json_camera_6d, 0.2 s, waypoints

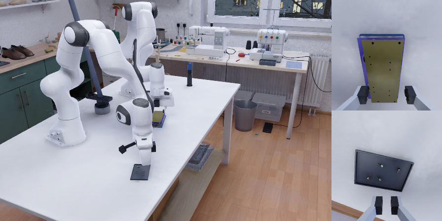R -96 221 1365, 2 91 42, -16 -41 90, 13. L -45 0 1822, 2 91 41, 99 4 -14, 57. Camera 1587, -2 -91 -42
{"right": {"position": [-0.096, 0.221, 1.365], "rotation": [-0.986, 0.089, -0.140, -0.165, -0.413, 0.896], "gripper": 0.013}, "left": {"position": [-0.045, 0.000, 1.822], "rotation": [0.146, -0.410, 0.900, 0.989, 0.040, -0.143], "gripper": 0.057}}

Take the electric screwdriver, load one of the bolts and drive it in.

{"right": {"position": [-0.097, 0.225, 1.362], "rotation": [-0.928, -0.141, 0.344, 0.371, -0.394, 0.841], "gripper": 0.010}, "left": {"position": [0.006, -0.046, 1.837], "rotation": [0.139, -0.414, 0.900, 0.990, 0.045, -0.132], "gripper": 0.054}}
